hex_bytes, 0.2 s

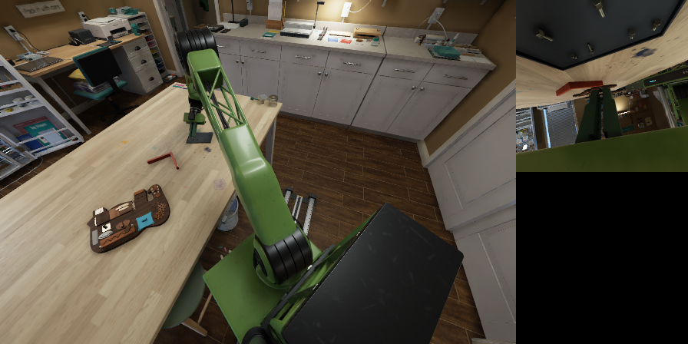R -381 654 780, -10 54 -84, 99 -1 -13, 6. Base. Camera 710, 0 78 63, 100 0 0

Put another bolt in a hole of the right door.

7697438CD8F89448A8FFD800800800
